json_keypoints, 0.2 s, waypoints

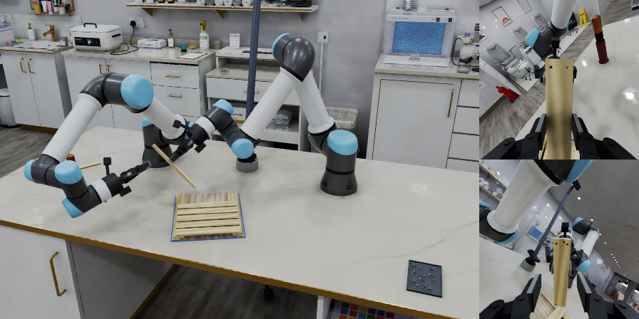R 496 -221 193, -82 52 24, 56 63 54, 52. L 409 -142 205, 75 -43 -50, -65 -59 -47, 36. Camera 1807 642 905, -85 -32 -41, -34 94 -2
{"right": {"points": [594.2, -283.2, 163.4, 475.8, -243.3, 173.2, 516.1, -198.2, 212.3]}, "left": {"points": [319.1, -89.6, 264.7, 390.8, -158.1, 191.6, 427.5, -125.1, 218.2]}}

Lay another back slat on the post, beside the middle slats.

{"right": {"points": [576.2, -324.6, 211.5, 460.8, -276.6, 203.2, 498.0, -233.6, 247.4]}, "left": {"points": [321.0, -77.7, 255.6, 373.8, -128.3, 157.1, 413.0, -103.0, 178.4]}}
